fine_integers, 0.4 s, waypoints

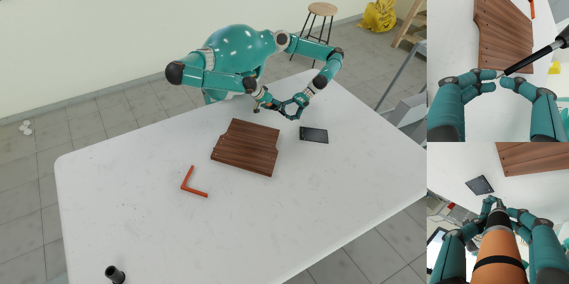R 433 -18 206, 5 67 -74, -84 -37 -39, 26, tips 0 -22 145, 12 21 146, -12 20 146. L 436 67 103, 0 -74 -67, -62 -53 58, 4, tips 0 11 129, 12 -10 131, -12 -10 131. Base. Camera 1151 -687 1065, -58 27 -77, 44 90 -1
43319,-1823,20645,-21350,11995,3968,2554,0,-2205,14504,1152,2145,14630,-1151,1973,14586,43587,6695,10293,22011,-7689,3466,416,0,1130,12937,1152,-997,13078,-1152,-993,13064,0,0,0

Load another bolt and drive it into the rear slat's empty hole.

44360,-2865,21169,-21372,11965,3909,1045,0,-603,13902,1152,924,14229,-1152,983,14262,43693,7724,10999,22305,-7016,3168,431,0,1148,12945,1151,-1032,13078,-1151,-1034,13069,-6,13,2
